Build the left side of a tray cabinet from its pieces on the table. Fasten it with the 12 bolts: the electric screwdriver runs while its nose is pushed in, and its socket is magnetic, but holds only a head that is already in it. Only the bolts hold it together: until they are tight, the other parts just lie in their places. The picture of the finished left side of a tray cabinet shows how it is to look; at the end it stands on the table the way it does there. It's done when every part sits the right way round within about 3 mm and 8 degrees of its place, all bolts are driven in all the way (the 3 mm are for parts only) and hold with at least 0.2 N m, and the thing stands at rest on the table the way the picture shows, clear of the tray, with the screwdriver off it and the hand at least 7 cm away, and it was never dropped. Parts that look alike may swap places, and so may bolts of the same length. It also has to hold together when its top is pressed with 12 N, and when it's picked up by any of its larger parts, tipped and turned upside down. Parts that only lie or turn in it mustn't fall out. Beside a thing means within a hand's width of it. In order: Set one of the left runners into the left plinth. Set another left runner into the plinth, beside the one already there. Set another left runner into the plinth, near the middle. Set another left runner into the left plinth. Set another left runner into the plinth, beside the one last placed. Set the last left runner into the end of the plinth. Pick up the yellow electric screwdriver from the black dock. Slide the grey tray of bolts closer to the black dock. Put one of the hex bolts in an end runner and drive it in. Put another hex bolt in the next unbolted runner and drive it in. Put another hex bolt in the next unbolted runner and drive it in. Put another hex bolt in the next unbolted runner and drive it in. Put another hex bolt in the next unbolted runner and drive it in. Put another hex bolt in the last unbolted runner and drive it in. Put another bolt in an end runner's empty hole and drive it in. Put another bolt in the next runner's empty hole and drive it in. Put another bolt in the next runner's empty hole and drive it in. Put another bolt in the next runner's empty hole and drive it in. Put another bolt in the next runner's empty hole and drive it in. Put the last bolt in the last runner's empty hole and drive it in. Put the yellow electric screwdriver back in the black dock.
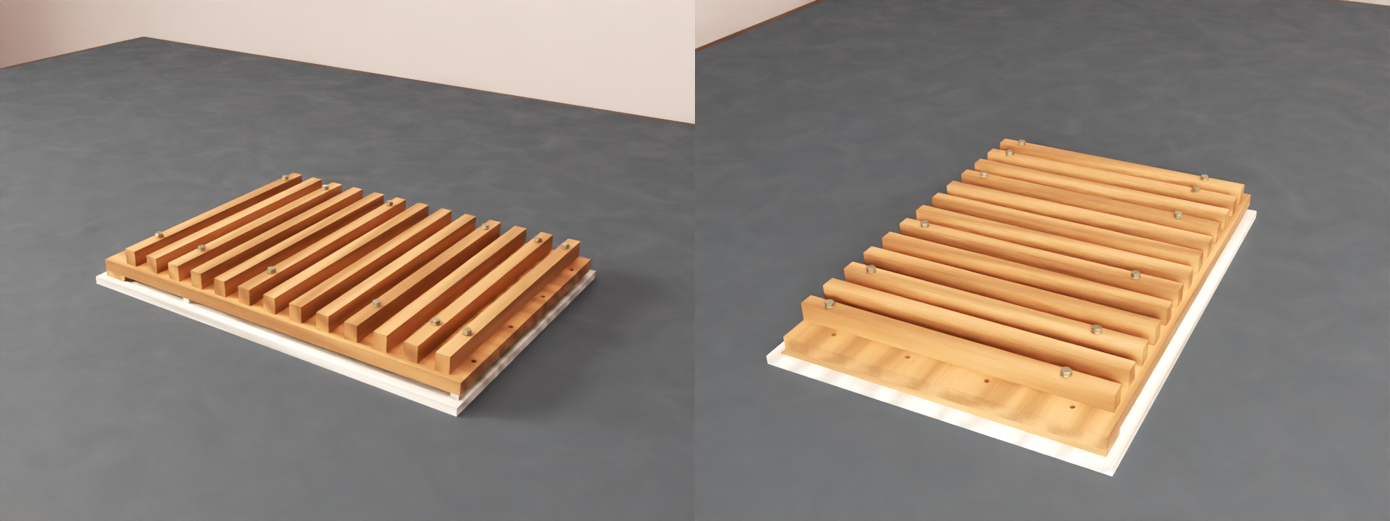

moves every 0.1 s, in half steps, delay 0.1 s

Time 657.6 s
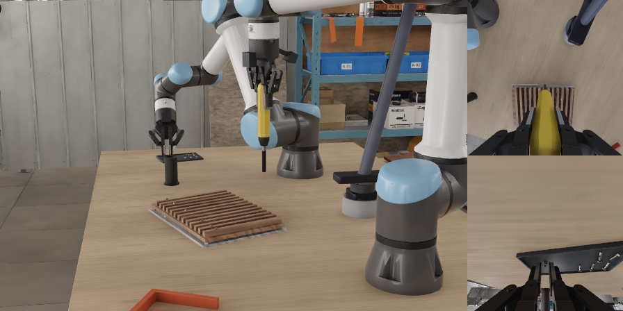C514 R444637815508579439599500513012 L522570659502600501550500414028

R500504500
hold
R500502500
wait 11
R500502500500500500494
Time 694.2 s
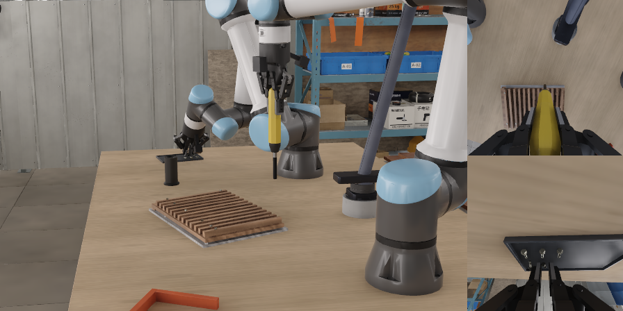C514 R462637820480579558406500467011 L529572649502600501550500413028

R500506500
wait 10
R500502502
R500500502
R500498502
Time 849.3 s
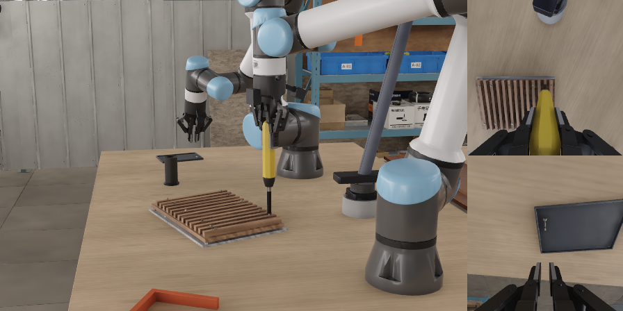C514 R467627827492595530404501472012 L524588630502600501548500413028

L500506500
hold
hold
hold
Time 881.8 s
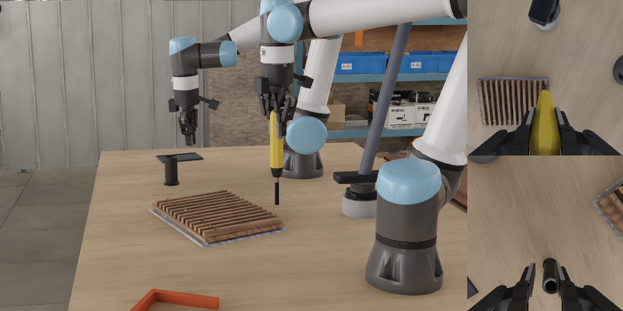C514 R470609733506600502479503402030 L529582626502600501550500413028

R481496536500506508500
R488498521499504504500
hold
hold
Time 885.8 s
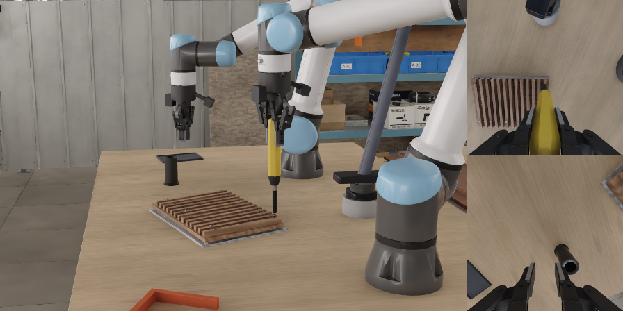C514 R465608742500600500474500404030 L527586624502600501550500413028

L500502500
L500504500
L500504500
L500504500
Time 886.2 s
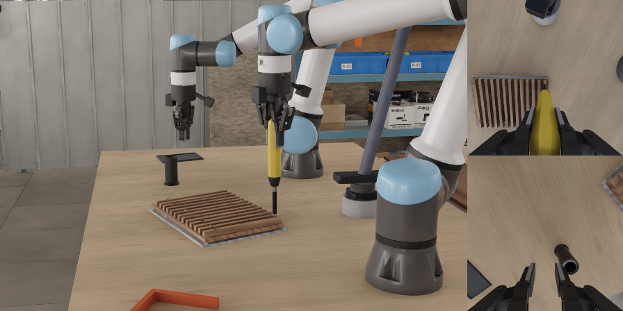C514 R465608742500600500474500404030 L527587624502600501550500413028

L500504500
L500506500
hold
hold
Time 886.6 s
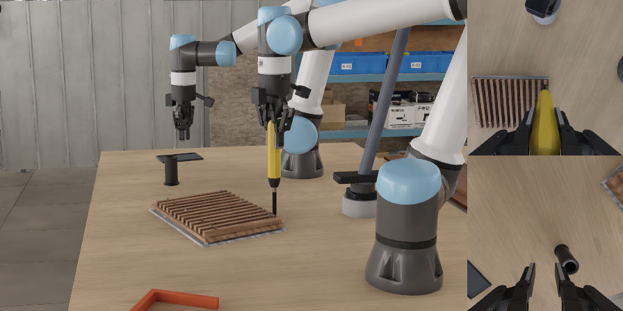C514 R465608742500600500474500404030 L527587624502600501550500413028

hold
hold
hold
L500506498
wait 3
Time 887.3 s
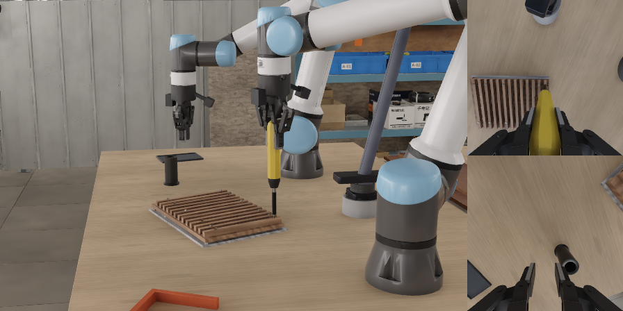C514 R465608742500600500474500404030 L527588624502600502550500413028

L502502500
L502504500
hold
L500506500
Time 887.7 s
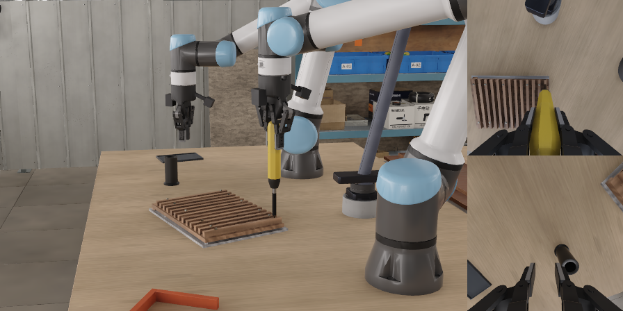C514 R465608742500600500474500404030 L527588624502600502550501413028

hold
hold
hold
hold
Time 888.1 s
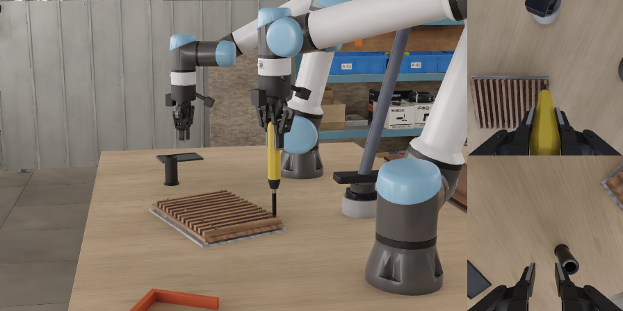C514 R465608742500600500474500404030 L527588625502600502550500413028

hold
hold
hold
hold
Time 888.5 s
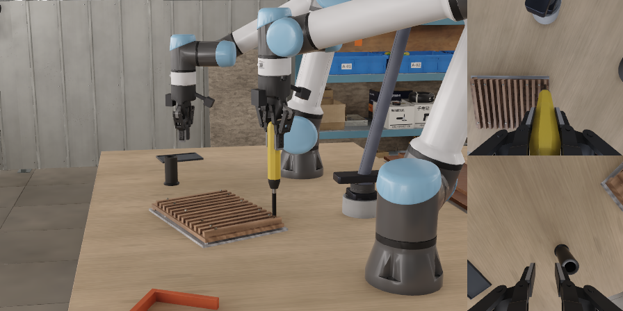C514 R465608742500600500474500404030 L527588625502600502550500413028

hold
hold
L500506498
hold
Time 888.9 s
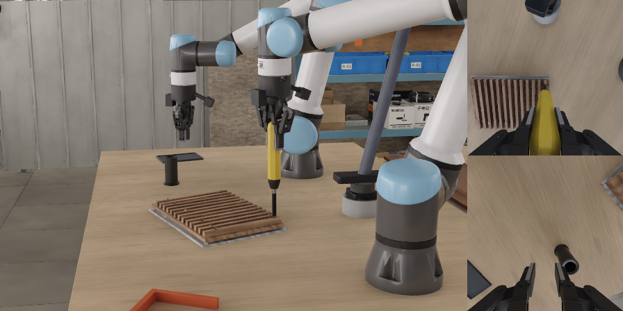C514 R465608742500600500474500404030 L527588625502600502550501413028

hold
L502504500
hold
hold
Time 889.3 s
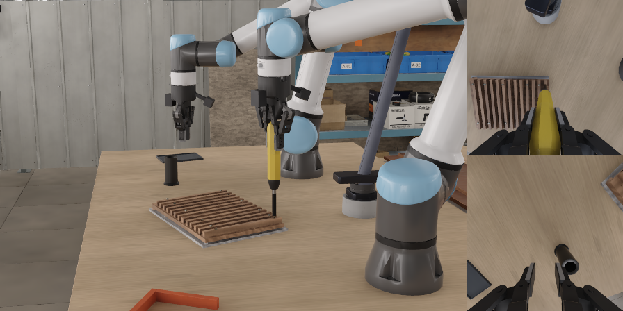C514 R465608742500600500474500404030 L527588624502600502550501413028

hold
hold
hold
hold
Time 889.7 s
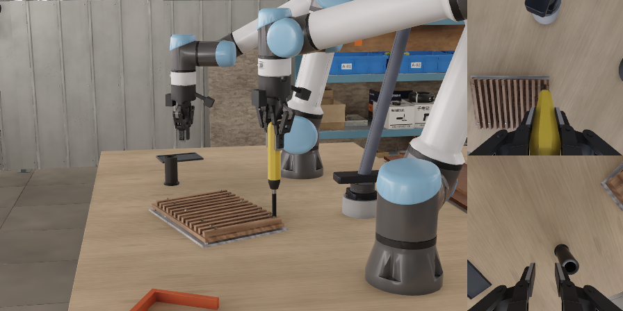C514 R465608742500600500474500404030 L527588624502600502550501413028

L500506500
hold
hold
hold
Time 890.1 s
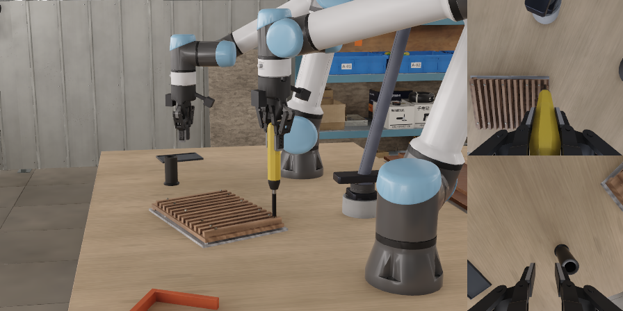C514 R465608742500600500474500404030 L527589625502600502550500413028

hold
hold
L502506498
hold
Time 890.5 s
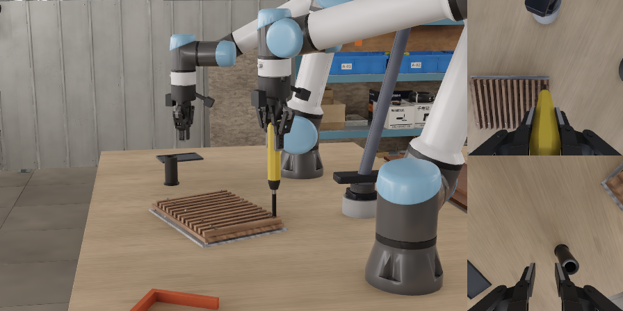C514 R465608742500600500474500404030 L527589625502600502550500413028

hold
hold
hold
hold
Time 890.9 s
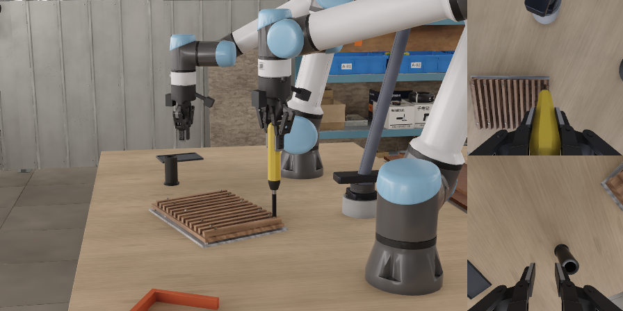C514 R465608742500600500474500404030 L527589624502600502550501413028

L500506500
hold
hold
hold
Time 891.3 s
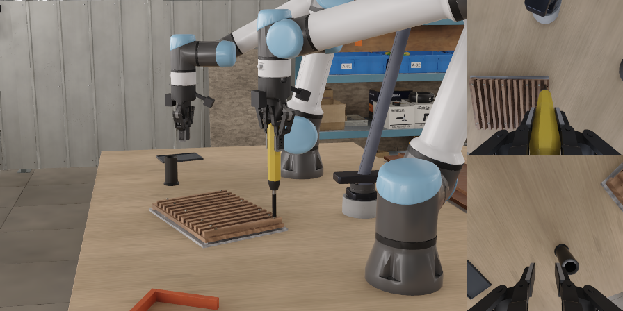C514 R465608742500600500474500404030 L527589624502600502550501413028

hold
hold
hold
hold
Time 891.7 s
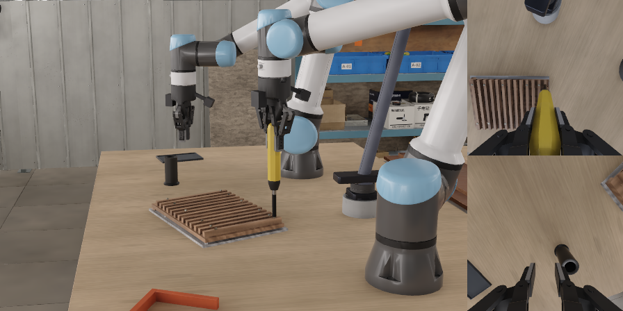C514 R465608742500600500474500404030 L527589624502600502550501413028

hold
hold
L502506500
hold
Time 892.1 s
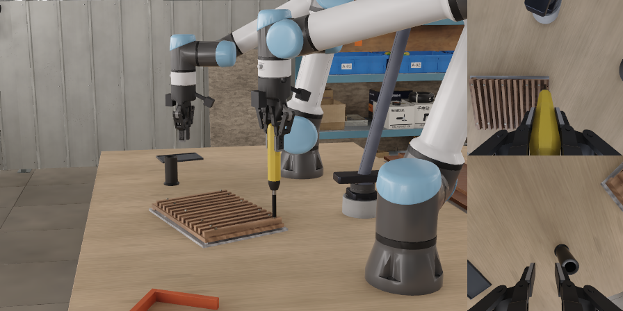C514 R465608742500600500474500404030 L527589624502600502550501413028

hold
L500504498500500500500
hold
hold
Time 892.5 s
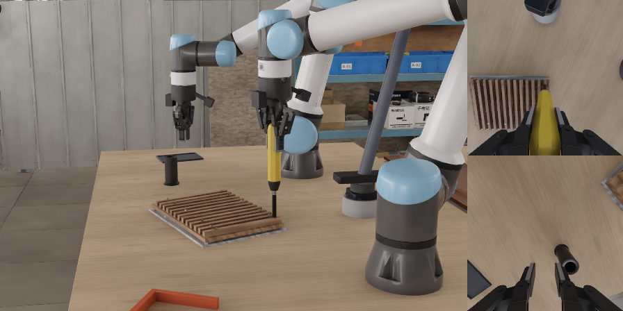C514 R465608742500600500474500404030 L527589624502600502550501413028

L500506500
hold
hold
hold
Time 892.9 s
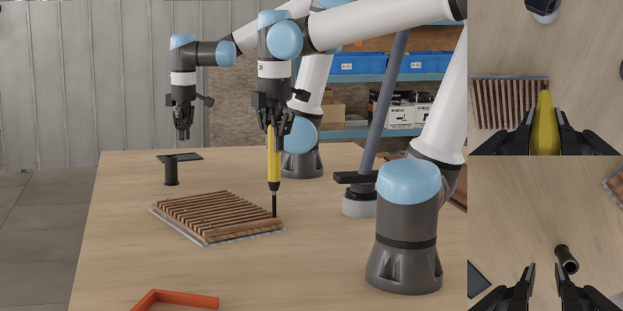C514 R465608742500600500474500404030 L527589624502600502550501413028

hold
hold
L502506500
hold
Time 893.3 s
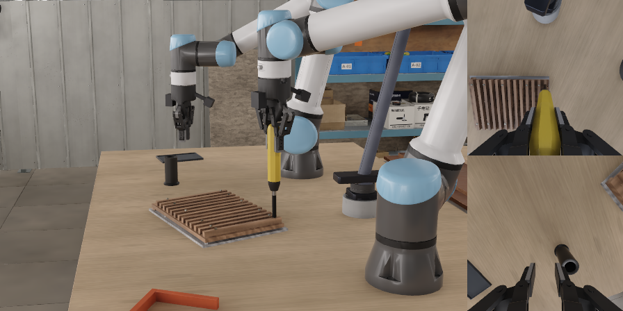C514 R465608742500600500474500404030 L527589624502600502550501413028

hold
hold
hold
L500506498
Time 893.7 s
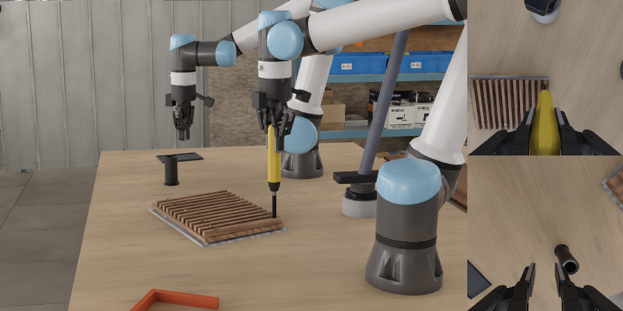C514 R465608742500600500474500404030 L527590624502600502550501413028

hold
hold
hold
hold
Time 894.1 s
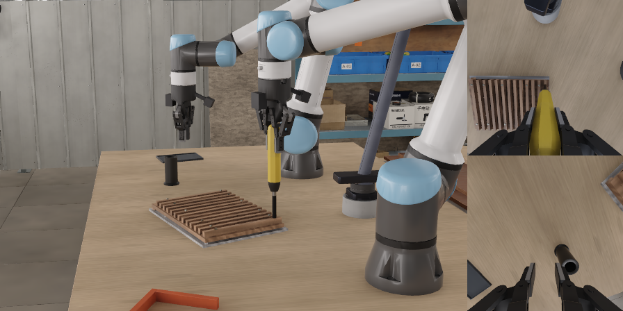C514 R465608742500600500474500404030 L527590624502600502550501414028

hold
hold
L500506500
hold
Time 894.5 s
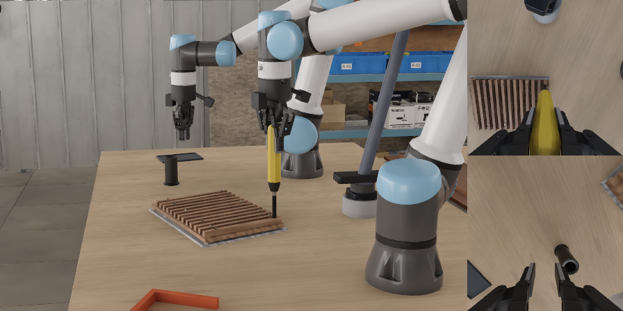C514 R465608742500600500474500404030 L527590624502600502550501413028

hold
hold
hold
hold
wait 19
